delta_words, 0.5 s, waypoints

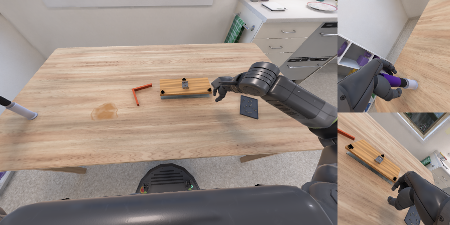R 224 410 345, 0 100 0, -7 0 100, 10, tips 15 29 124, 15 64 125, 6 44 74, -10 40 66, -21 39 59. L -755 375 319, 5 100 -9, 90 -8 -42, 45, tips 15 -17 124, 24 -76 126, 6 -77 126, -10 -40 66, -21 -40 59. Base. Head -3 53. Camera 553, 1 85 53, 100 -1 0

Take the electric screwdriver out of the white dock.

R right 0 open 1t500501500i501500501m500500500r500500499l500500499 L down 15 tipaway 0 close 1t499500500i500500500m500500500r500500500l500500499 B500500500
